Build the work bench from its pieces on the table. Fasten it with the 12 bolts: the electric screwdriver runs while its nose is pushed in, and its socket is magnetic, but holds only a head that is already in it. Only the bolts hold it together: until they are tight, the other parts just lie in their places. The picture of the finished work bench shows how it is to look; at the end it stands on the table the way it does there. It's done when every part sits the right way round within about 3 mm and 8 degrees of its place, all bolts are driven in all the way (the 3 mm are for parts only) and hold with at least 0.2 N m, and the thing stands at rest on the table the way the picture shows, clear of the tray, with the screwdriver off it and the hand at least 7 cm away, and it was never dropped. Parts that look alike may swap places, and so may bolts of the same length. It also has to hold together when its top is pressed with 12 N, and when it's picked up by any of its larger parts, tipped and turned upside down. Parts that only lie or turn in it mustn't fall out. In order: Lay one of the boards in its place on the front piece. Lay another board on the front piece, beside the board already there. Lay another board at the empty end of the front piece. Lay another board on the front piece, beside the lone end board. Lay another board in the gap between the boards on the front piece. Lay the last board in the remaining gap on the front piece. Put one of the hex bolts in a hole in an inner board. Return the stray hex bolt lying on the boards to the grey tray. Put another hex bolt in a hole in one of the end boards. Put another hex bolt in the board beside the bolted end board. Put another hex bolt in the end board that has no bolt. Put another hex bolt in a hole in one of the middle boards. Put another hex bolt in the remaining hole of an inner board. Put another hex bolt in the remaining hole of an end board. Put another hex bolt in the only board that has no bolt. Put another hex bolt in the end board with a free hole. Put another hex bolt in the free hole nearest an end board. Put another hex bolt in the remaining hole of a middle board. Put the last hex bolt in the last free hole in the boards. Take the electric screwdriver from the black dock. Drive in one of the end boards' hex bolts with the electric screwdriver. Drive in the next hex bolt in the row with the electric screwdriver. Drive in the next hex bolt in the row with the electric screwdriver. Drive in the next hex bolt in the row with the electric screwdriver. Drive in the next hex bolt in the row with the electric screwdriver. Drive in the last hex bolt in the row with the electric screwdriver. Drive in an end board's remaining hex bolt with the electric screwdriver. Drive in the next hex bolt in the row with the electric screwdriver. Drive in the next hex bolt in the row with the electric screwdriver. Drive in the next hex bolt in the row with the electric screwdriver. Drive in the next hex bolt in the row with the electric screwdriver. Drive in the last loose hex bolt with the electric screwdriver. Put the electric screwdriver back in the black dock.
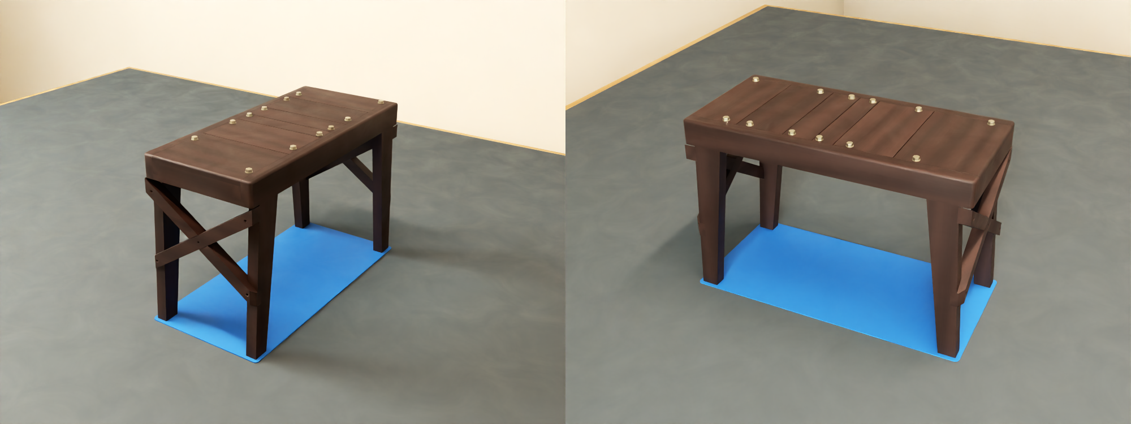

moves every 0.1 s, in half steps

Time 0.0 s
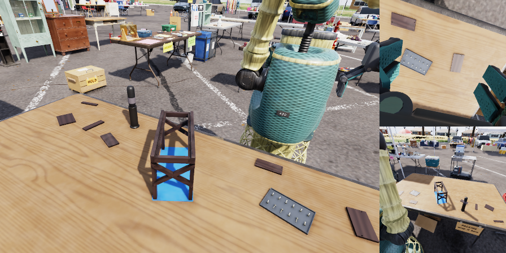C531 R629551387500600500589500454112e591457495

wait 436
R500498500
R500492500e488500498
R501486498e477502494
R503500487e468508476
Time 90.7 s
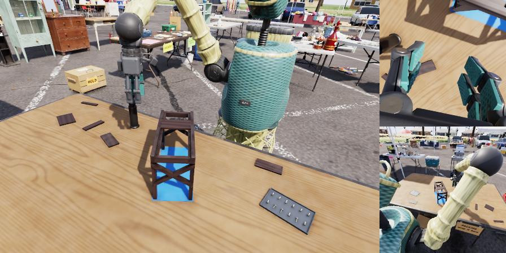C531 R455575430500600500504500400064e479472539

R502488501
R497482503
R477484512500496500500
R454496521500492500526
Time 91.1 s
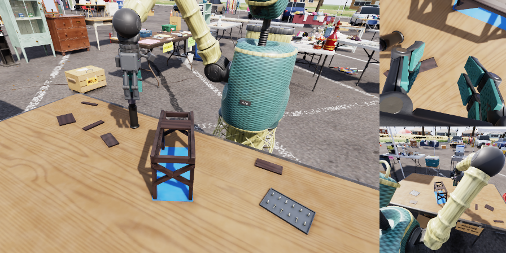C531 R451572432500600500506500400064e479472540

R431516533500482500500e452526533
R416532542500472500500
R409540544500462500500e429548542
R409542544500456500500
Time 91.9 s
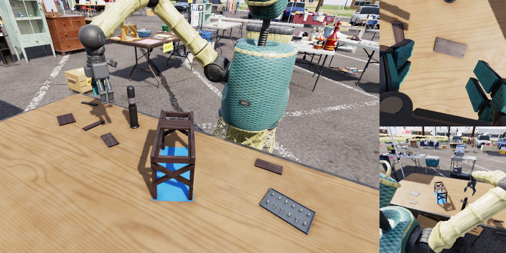C531 R413589450500600500567500425090e451493558

R413542545502432501500
R412544544502432501500e444574539
R410546545499430502500
R410546545499430502500
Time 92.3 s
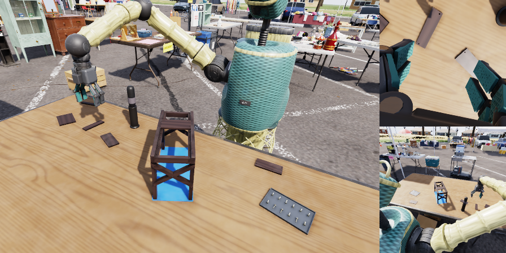C531 R396597459501600500593499463090e438510568

R409544544500432503500e461570528
R410542542500434503500
R413544545502436501500
R413542545500440503500e472560515
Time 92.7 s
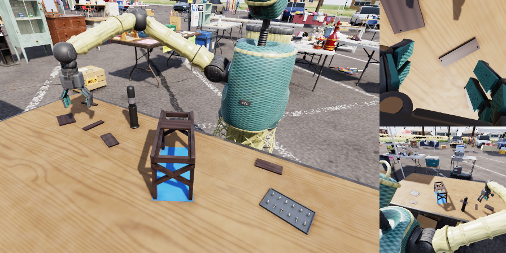C531 R374608470501600500598499518090e430524573

R413544542499446502500
R414544540499452502500
R421542538500460503500
R429538535500468503500e484538494
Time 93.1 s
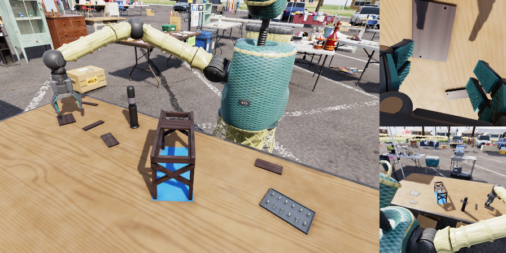C531 R357617478501600500588499547090e426535574

R442534529500476503500
R454534521500484503500
R471532513500490503500
R488530505
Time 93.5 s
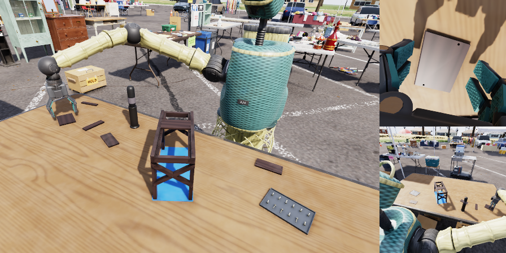C531 R345626484501600500581499559090e423541572

R500522500
R508514496
hold
hold
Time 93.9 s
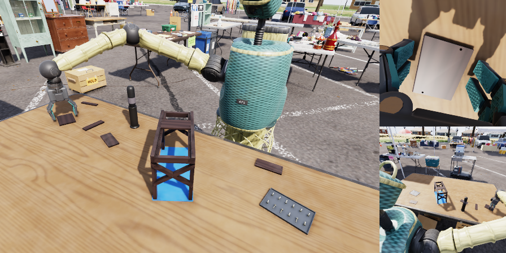C531 R344630484500600500581500559090e423541572

hold
R504500498
hold
hold
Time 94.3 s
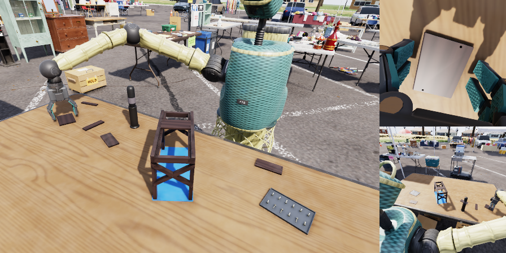C531 R345630484500600500581500559090e423541572

hold
hold
hold
hold
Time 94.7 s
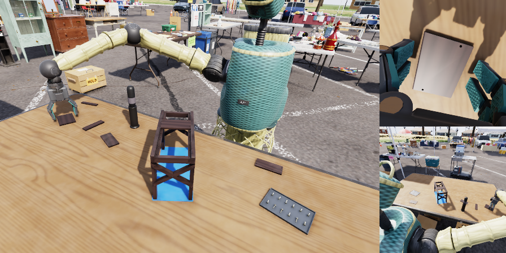C531 R345630483500600500581500559090e423541572

hold
hold
hold
hold
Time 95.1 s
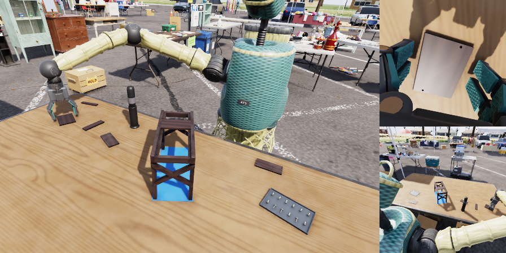C531 R345630484500600500581500559090e423542572

hold
hold
hold
hold
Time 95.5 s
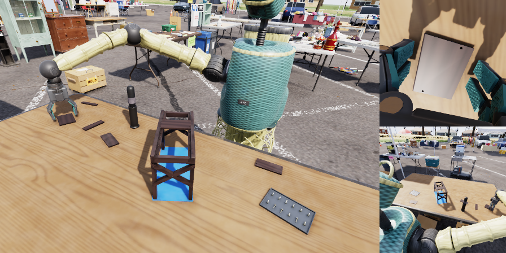C531 R345630484500600500581500559090e423542572

hold
hold
hold
hold
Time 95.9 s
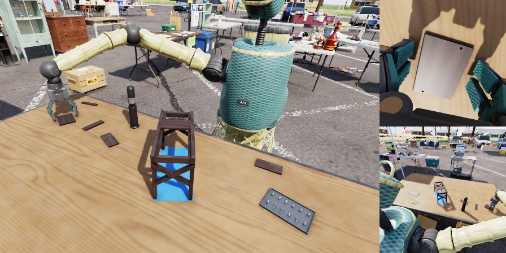C531 R345630484500600500581500559090e423542572

hold
hold
hold
hold
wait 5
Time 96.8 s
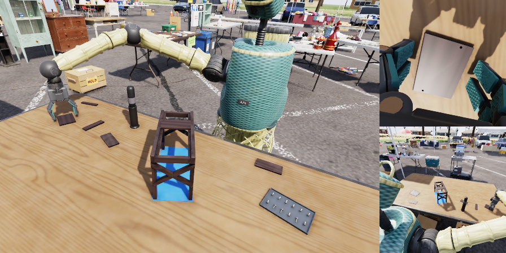C531 R345630484500600500581500559090e423542572

hold
hold
hold
hold
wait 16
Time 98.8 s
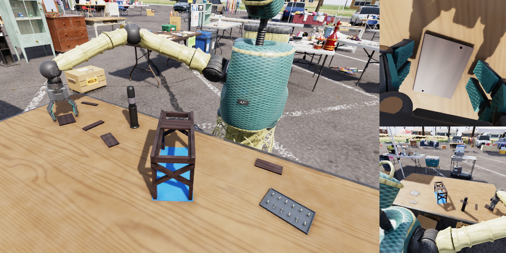C531 R345630484500600500581500559090e423542572

hold
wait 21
R505500497
R511500491
R517500480e495512488
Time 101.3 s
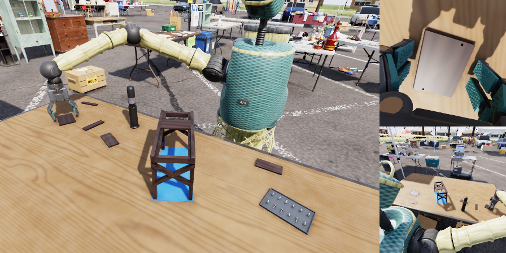C531 R346630482500600500581500559090e423541571

R522502471
R524506471
R520510475
R513512485
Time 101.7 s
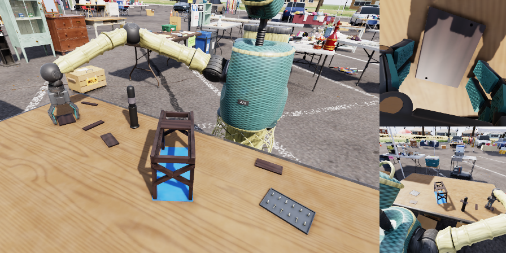C531 R350632477500600500581500559090e423540568

R505512494
R503510500
hold
hold
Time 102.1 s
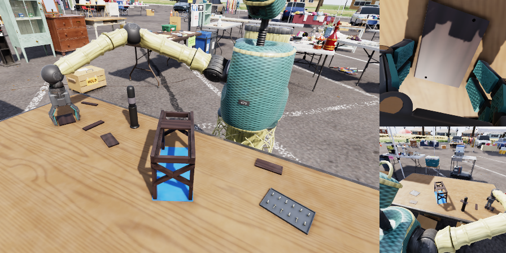C531 R351633476500600500581500559090e423541567

R499502502500500500460
R499502502500500500460
R499502502500500500460
R499504502500500500490
